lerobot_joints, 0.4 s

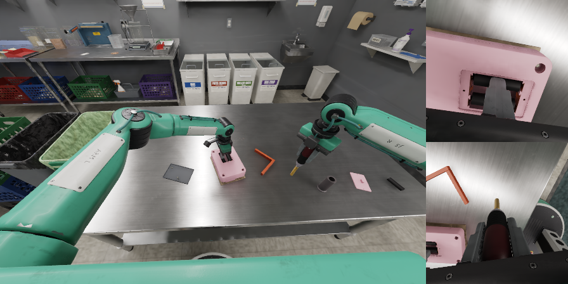R joints 67 71 -62 120 -93 98 107, 477 -369 268, -1 1 -100, -87 -50 0, 30. L joints 85 -1 -114 62 97 -66 -11, 643 -73 74, 0 0 -100, 96 27 0, 0. Torso joints 674. Base. Camera 137 -5 707, 70 -2 -72, -3 -100 0
{"right_j1.pos": 66.7, "right_j2.pos": 71.0, "right_j3.pos": -62.2, "right_j4.pos": 120.1, "right_j5.pos": -93.3, "right_j6.pos": 98.3, "right_j7.pos": 107.1, "right_grip.pos": 27, "left_j1.pos": 84.9, "left_j2.pos": -1.1, "left_j3.pos": -113.9, "left_j4.pos": 62.3, "left_j5.pos": 96.7, "left_j6.pos": -66.3, "left_j7.pos": -11.1, "left_grip.pos": 0, "t1.pos": 674.3, "forward.pos": 0.0, "left.pos": 0.0, "turn_left.pos": 0.0}

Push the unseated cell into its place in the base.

{"right_j1.pos": 66.7, "right_j2.pos": 71.0, "right_j3.pos": -62.1, "right_j4.pos": 120.2, "right_j5.pos": -93.3, "right_j6.pos": 98.4, "right_j7.pos": 107.1, "right_grip.pos": 9, "left_j1.pos": 85.5, "left_j2.pos": -0.8, "left_j3.pos": -113.5, "left_j4.pos": 63.0, "left_j5.pos": 96.8, "left_j6.pos": -66.9, "left_j7.pos": -10.8, "left_grip.pos": 0, "t1.pos": 674.4, "forward.pos": 0.1, "left.pos": 0.0, "turn_left.pos": 0.0}
